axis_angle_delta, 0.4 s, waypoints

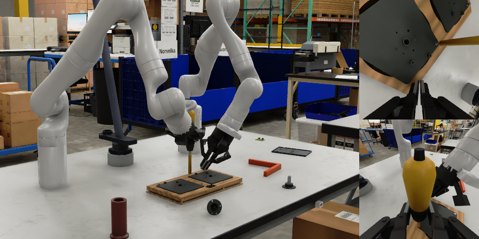R 364 5 924, -43 76 -49, 87 50 0, 31. L 344 112 809, -35 -35 -87, -62 -61 50, 4. Camera 1469 -1156 1275, -69 70 -18, 71 71 1

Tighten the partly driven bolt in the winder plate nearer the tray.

right position: 0.1 0.0 2.1; rotation: -0.94 -0.14 0.32 0.6; gripper: 0.0
left position: -0.2 0.0 0.7; rotation: 0.09 0.86 -0.50 0.3; gripper: 0.8
